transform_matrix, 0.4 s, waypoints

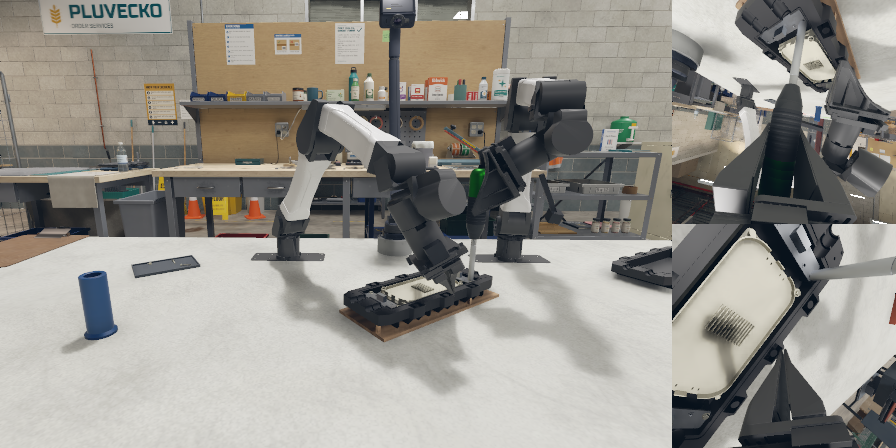R 397 46 55, 5 51 -86, -6 86 51, 2. L 318 111 184, -17 -83 -54, 98 -20 1, 35. Camera 1019 -143 312, -97 -3 -22, -3 100 0
right matrix: -0.997 -0.055 0.050 0.397 -0.022 0.858 0.514 0.046 -0.071 0.511 -0.856 0.055; gripper: 0.002
left matrix: 0.114 0.980 -0.165 0.318 0.524 -0.200 -0.827 0.111 -0.844 0.008 -0.537 0.184; gripper: 0.035

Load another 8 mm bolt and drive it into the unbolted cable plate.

right matrix: -0.997 -0.056 0.050 0.397 -0.023 0.858 0.513 0.046 -0.071 0.510 -0.857 0.055
left matrix: 0.116 0.979 -0.165 0.318 0.525 -0.201 -0.827 0.111 -0.843 0.009 -0.538 0.184; gripper: 0.025
